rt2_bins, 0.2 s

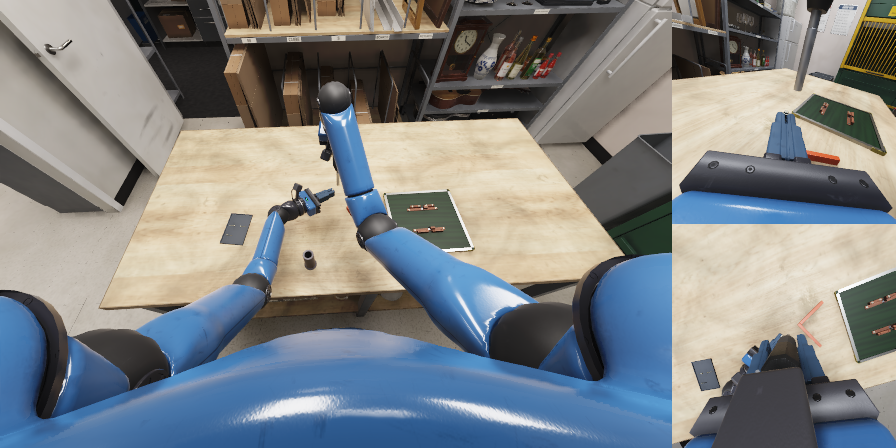R 671 -40 330, 33 -6 -94, -17 -99 0, 37. L 662 -14 134, 49 -87 -9, -87 -49 0, 2. Base. Camera 99 -3 829, 52 -3 -86, -6 -100 0

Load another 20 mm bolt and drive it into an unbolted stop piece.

0 133 145 128 128 128 128 181 133 137 131 125 127 130 254 128 128 128
